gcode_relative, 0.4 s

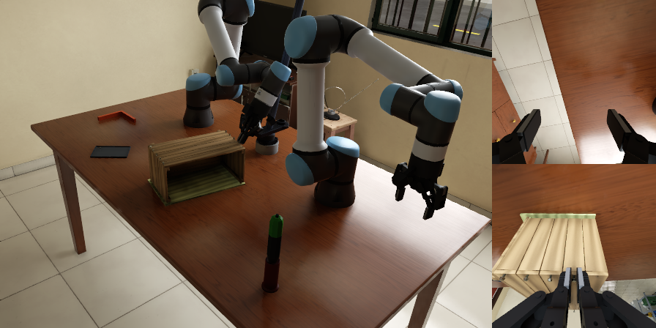R 244 108 938, 49 -12 -86, 21 98 -2, 7. L 275 794 1021, -1 -1 -100, -21 -98 1, 84. Camera 1223 1163 1638, -60 -63 -49, -74 67 4

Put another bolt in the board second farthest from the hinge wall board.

T1 G91 G1 X0.1 Y-0.1 Z1.9 A0.0 B0.0 C0.0 S7.6
